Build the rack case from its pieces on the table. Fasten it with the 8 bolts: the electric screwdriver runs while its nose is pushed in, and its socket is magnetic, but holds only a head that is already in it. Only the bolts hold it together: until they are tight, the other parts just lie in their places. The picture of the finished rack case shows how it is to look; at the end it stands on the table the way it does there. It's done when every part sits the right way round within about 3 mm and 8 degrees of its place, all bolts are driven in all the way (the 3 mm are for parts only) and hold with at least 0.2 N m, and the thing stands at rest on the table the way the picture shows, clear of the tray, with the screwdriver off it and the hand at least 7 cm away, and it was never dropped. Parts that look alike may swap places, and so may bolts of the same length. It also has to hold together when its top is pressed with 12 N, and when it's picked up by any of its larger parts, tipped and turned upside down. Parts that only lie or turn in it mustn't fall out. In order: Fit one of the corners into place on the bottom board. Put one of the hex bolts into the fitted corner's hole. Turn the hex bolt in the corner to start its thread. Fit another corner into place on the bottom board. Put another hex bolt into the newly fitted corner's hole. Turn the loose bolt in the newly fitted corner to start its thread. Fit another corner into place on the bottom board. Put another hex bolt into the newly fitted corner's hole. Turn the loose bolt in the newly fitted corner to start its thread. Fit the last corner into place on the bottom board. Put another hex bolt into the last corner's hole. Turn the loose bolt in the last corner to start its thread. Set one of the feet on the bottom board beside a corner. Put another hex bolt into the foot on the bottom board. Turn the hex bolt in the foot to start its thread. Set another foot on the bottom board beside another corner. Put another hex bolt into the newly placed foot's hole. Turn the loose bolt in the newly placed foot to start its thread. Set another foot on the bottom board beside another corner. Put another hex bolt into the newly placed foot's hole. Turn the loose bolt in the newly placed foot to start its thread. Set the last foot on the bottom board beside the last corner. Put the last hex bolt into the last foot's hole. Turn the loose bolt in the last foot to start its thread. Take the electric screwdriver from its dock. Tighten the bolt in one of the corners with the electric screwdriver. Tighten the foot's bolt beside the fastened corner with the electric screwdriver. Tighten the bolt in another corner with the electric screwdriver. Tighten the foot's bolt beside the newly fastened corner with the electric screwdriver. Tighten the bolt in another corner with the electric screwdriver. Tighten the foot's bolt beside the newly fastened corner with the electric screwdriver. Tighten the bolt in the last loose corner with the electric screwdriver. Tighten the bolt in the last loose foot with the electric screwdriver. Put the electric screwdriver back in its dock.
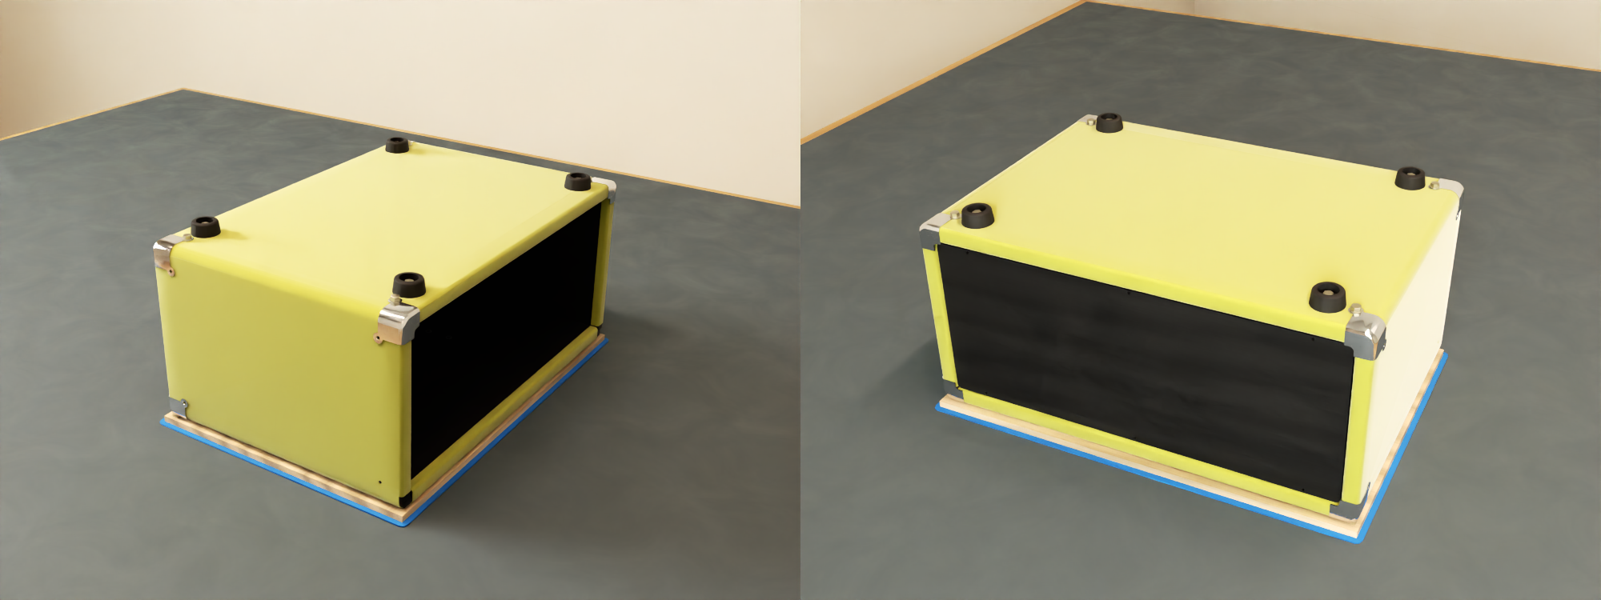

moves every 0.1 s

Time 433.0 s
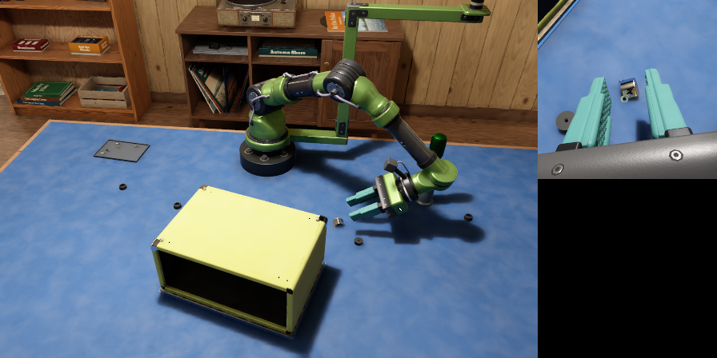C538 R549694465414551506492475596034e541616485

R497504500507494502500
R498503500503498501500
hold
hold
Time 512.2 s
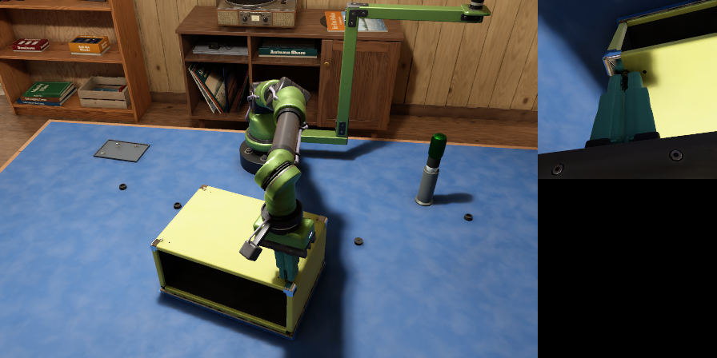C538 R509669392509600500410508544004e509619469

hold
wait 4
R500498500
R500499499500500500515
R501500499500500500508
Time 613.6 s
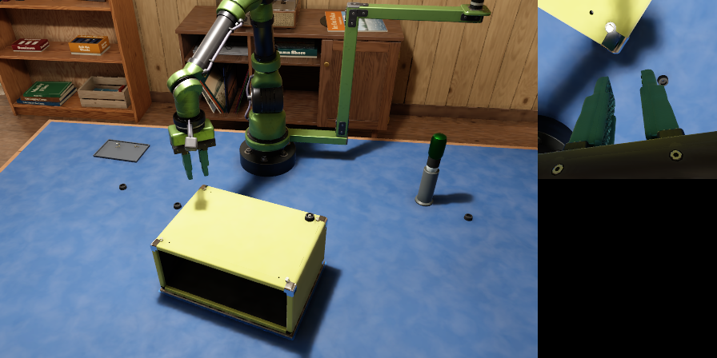C538 R454670470500600500406500465027e494576526

R468539521500498501500
R471540522500498501500
R475540522
R479536519500499500500
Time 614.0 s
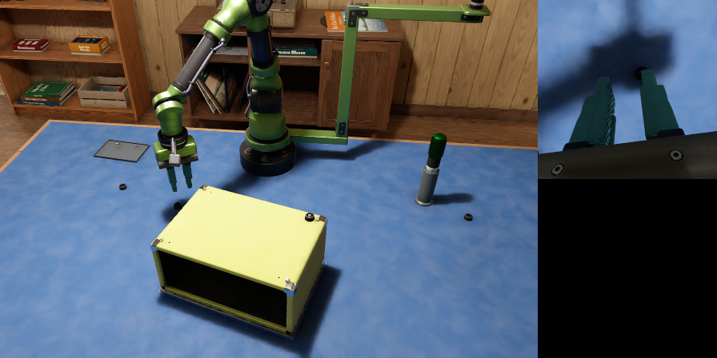C538 R443685478500600500407500463027e490579514

R484531515500498500500
R489523510
R494517505
R498511502
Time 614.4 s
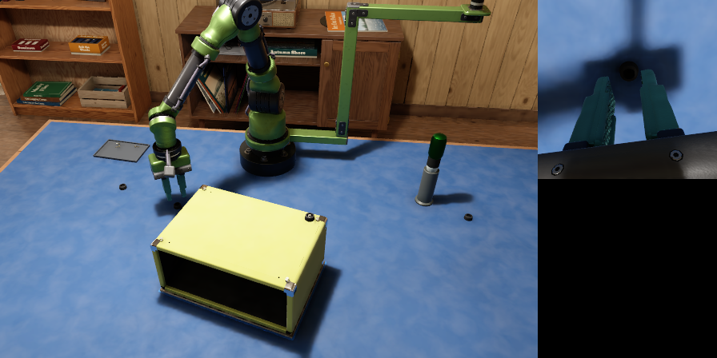C538 R437698484500600500408500461027e484583506

R499505501
R500502500
hold
hold
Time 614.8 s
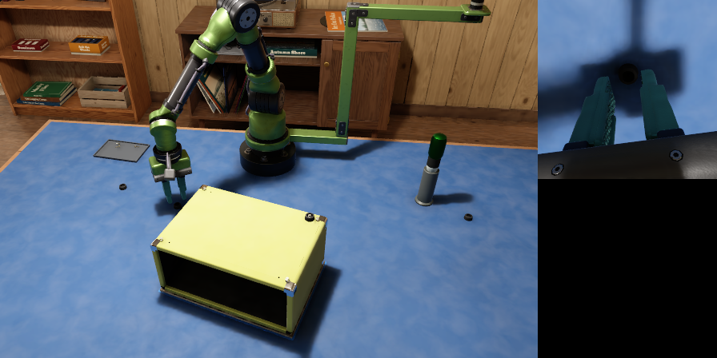C538 R437700485500600500408500461027e483584505

hold
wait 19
R500503500
R500512500
R500518500
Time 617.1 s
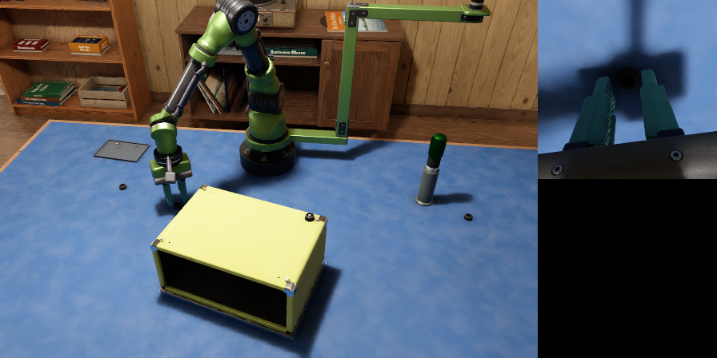C538 R437703485500600500408500461027e482585504

R500515500
R500509500
R499504500
R499502500
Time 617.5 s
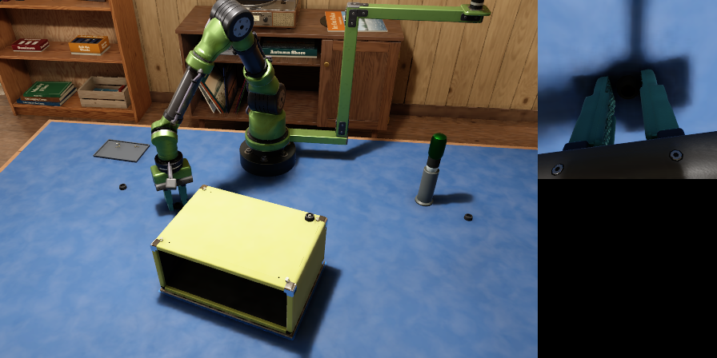C538 R436707485500600500408500461027e480587501

hold
hold
R500500500500500500490
hold
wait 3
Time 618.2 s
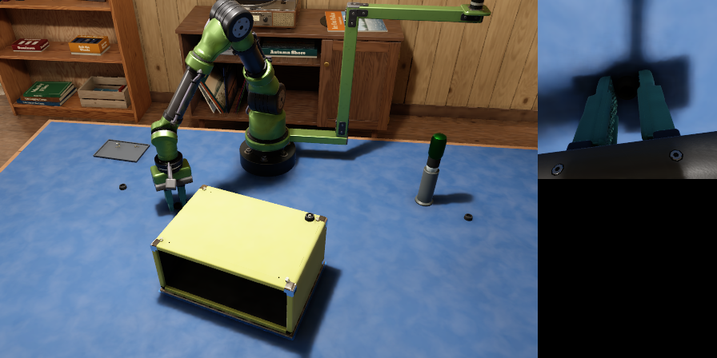C538 R436707485500600500408500461020e479587501

hold
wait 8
R501498500
R501494499
R502489498500499500500
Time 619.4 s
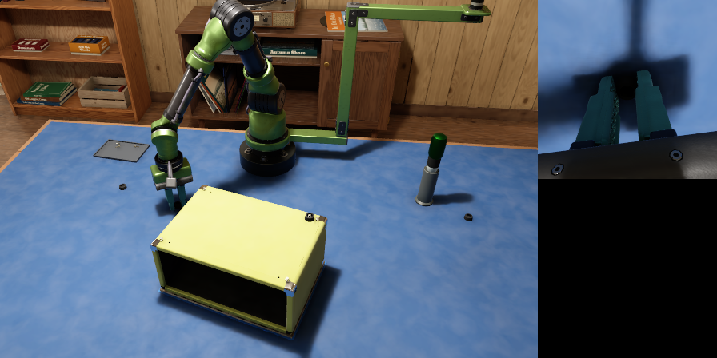C538 R437706484500600500408500461020e480586502

R505481494500497500500
R509473490500495500500
R514465486500493500500
R519459483500491500500
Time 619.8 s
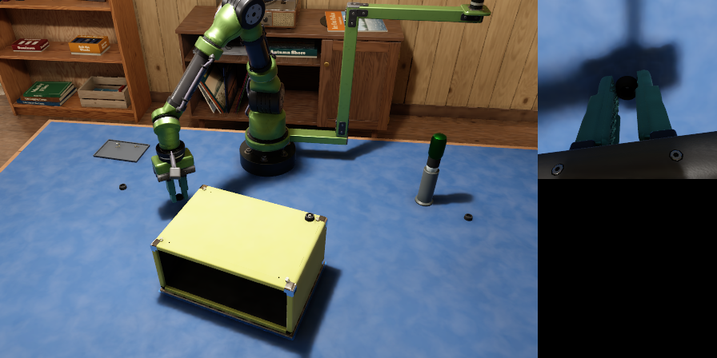C538 R440694480500600499411500455020e487582509

R521456480500490500500
R522456479501489500500
R522456478501489499500
R523459477500488499500
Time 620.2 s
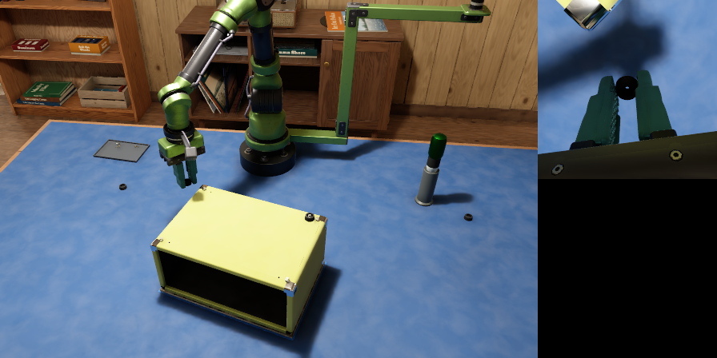C538 R449675471500600500419500441020e493577521

R526466475500487499500
R528474474500486500500
R526482475500487500500
R522489479500489499500
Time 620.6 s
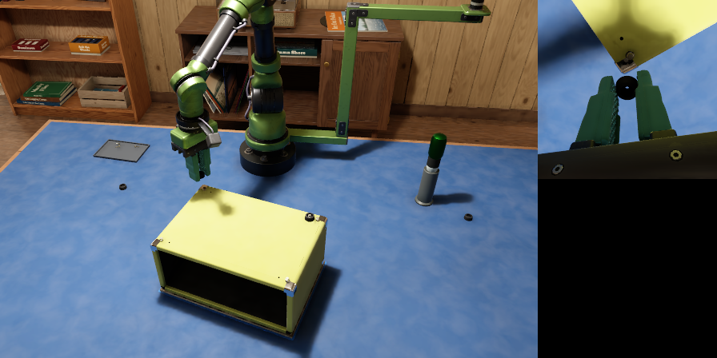C538 R460663460500600500432499426020e495577524

R517495484500492499500
R511499490500495500500
R505502494500497500500
hold
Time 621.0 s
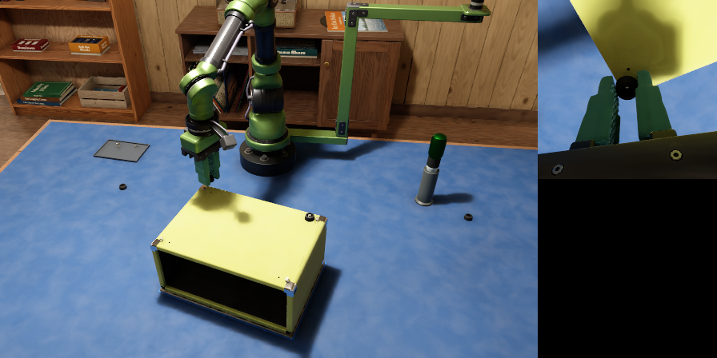C538 R465662455500600500439500421020e496577521

R500501499499499500500
hold
R500501500500500500500
hold
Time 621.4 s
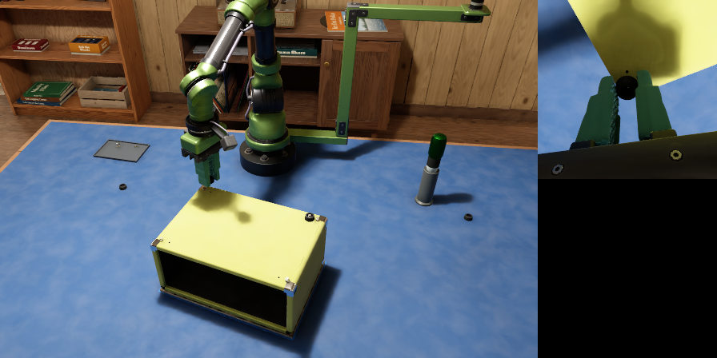C538 R465662455500600499440500420020e496577521

R500500500
hold
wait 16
R500503500
R500513500
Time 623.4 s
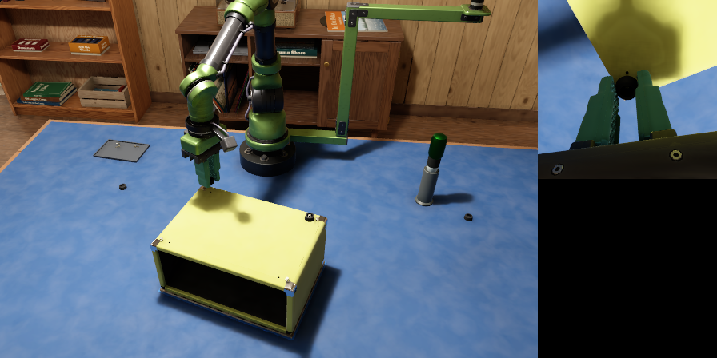C538 R465663455500600500440500420020e496577521

R500521501
R500517501
R500509500
R500504500
